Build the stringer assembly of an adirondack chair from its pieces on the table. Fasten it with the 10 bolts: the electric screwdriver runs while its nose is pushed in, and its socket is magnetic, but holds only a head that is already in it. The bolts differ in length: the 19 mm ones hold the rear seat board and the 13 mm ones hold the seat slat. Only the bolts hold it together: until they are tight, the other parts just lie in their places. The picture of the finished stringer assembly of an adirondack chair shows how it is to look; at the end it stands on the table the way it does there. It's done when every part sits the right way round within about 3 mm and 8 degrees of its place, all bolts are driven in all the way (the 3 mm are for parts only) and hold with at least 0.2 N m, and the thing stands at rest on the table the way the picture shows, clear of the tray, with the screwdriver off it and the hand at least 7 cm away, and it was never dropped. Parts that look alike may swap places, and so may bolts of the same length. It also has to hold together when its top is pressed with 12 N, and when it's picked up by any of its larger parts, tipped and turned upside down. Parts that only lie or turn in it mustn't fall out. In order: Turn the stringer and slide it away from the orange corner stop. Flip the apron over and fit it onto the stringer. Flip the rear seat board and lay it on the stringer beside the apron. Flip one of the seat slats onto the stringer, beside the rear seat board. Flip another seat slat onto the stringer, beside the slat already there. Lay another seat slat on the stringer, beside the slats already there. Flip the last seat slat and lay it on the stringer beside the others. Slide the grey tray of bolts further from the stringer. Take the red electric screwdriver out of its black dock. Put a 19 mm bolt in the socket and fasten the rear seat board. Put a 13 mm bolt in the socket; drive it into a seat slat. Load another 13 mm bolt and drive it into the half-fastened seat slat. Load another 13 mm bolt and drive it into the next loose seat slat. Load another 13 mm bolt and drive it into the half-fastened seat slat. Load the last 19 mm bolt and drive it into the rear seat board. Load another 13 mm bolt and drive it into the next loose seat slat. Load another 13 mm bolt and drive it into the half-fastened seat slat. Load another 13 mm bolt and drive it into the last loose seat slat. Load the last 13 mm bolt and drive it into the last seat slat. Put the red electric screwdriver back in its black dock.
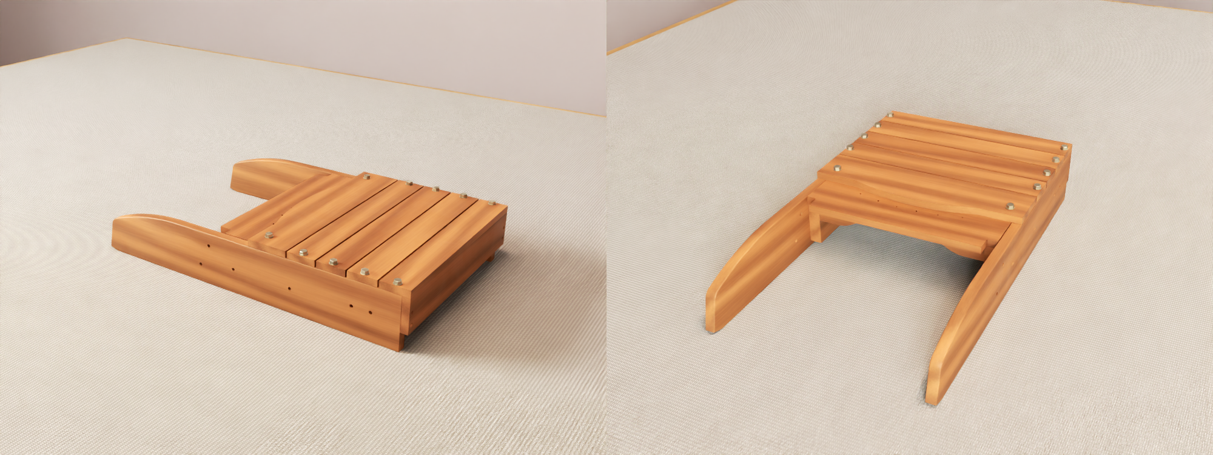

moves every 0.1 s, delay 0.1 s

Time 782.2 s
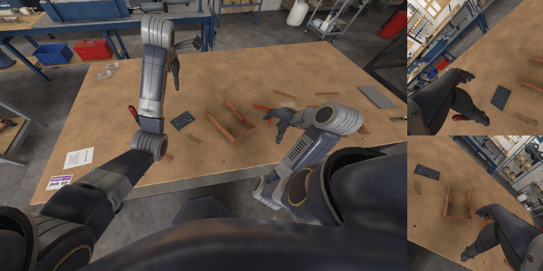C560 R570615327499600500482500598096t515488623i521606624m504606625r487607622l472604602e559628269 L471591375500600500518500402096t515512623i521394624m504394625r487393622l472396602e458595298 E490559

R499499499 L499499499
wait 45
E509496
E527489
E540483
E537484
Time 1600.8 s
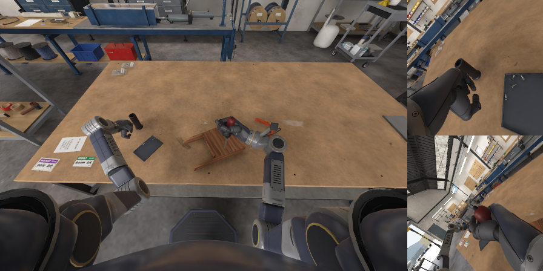C555 R510604329403497476476494597000t534565603i520539567m506537567r491532563l478531560e552633243 L397657358499600499506499400001t517465606i519442608m506457574r490460566l479461559e439626272 E500555

Rt499504497 L530512493499489505500
L530515493499489505500
Rl501509488 L524518495500491504500
Ri501508489 L516520497500494503500
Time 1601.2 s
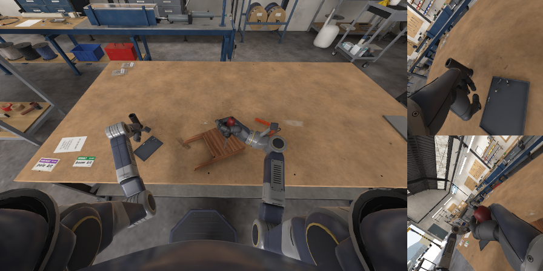C555 R510604329403497476476494597000t535565602i520539567m506537567r491532563l478531560e552633243 L409663356492600498522499402001t517465606i519442608m506457574r490460566l479461559e446630263 E500555

L509518497499497501500
L503513498
Rl500509488 L501506499
L500502499
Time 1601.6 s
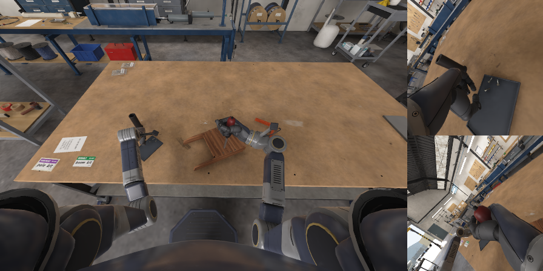C555 R510605329403497476476494597000t535565602i520539567m505537567r491532563l479531560e552633243 L412670355491599496526499403001t517465606i519442608m506457574r490460566l479461559e447631259 E500555

hold
Ri500508489
hold
hold
hold
hold
hold
Ri501507489
hold
hold
hold
hold
hold
Rt500503498i501507488l499509488
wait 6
Rl500509488
Ri502507489
hold
hold
hold
hold
Ri501508489
L502499500
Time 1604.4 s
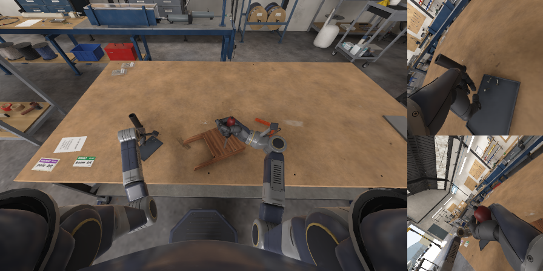C555 R510604329403497476476494597000t535565602i521539567m506537567r491532563l478531560e552633243 L412670355491599497526499403001t517465606i519442608m506457574r490460566l479461559e447631259 E500555

L505501500
L509503501501501500500
Ri500508489 L514505503500502500500
Rt498504498 L515507503500502500500
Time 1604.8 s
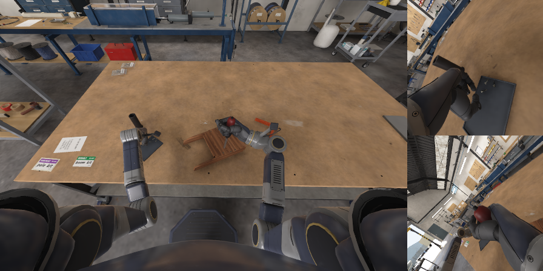C555 R510604329403497476476494597000t535565602i520539567m506537567r491532563l478531560e552633243 L415671356491600497525500403001t517465606i519442608m506457574r490460566l479461559e448631258 E500555

L511509502
L506509500500501500500
Rl501509488 L503506499
L501504499
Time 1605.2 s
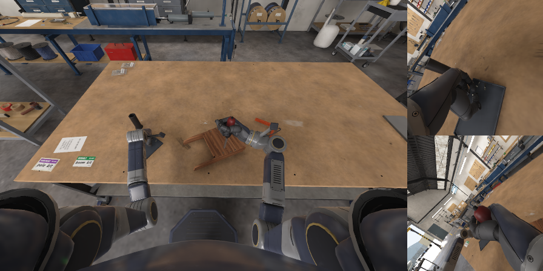C555 R510604329403497476476494597000t534565602i520539567m505537567r491532563l478531560e552633243 L419675357490599497523499403001t517465606i519442608m506457574r490460566l479461559e448631258 E500555

L500503499
hold
hold
Ri501507488 Li499499501
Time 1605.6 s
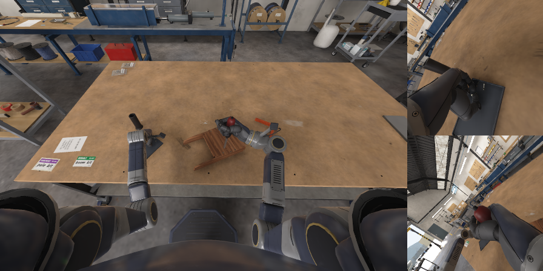C555 R510605329403497476476494597000t534565602i520539567m505537567r491532563l478531560e552633244 L419675358490599498523500403000t517465606i519442607m506457574r490460566l479461559e448632258 E500555

hold
Rt499503497 L500502498
hold
Ri502507489 Lt500497499i500502500m500500499r500500499l500500499
Lt501495498i501504499m500500497r500500497l500500497
Li501504498l501500497
L500502498t501496498i501503499m500500497r500500497
